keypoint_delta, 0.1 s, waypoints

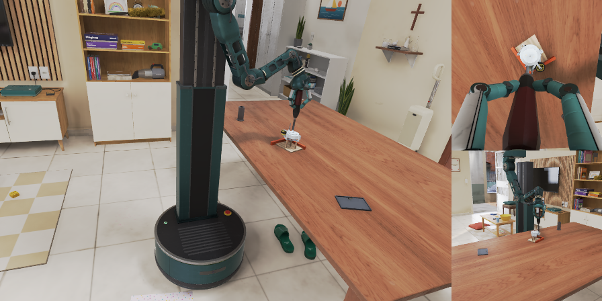R 395 405 1409, 5 100 4, -89 3 45, 25, tips 0 -22 149, 17 10 149, -18 10 148. Base. Camera 627, 3 44 90, 100 -8 0

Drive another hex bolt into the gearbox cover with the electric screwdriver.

R500505500486500506511498493t499528483i483475484m522475480 B500500500
